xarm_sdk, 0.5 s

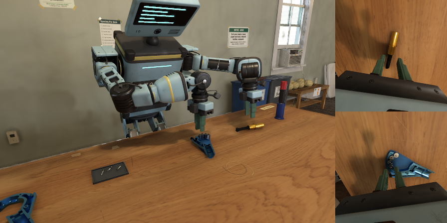R 493 39 824, 0 1 -100, 99 11 0, 18. L 527 312 844, 3 9 -100, 96 -29 0, 33. Base. Camera 1115 -438 1143, -85 44 -29, 47 88 -5
right.set_servo_cartesian([492.8, 38.6, 824.2, -179.9, -0.3, 96.4])
right.set_gripper_position(140)
left.set_servo_cartesian([527.3, 311.7, 844.4, -179.9, -5.6, 73.3])
left.set_gripper_position(256)
base.move(0.0, 0.0, 0.0)

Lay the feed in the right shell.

right.set_servo_cartesian([492.8, 38.6, 824.2, -179.9, -0.3, 96.3])
left.set_servo_cartesian([534.1, 314.1, 832.2, -172.3, -5.1, 73.4])
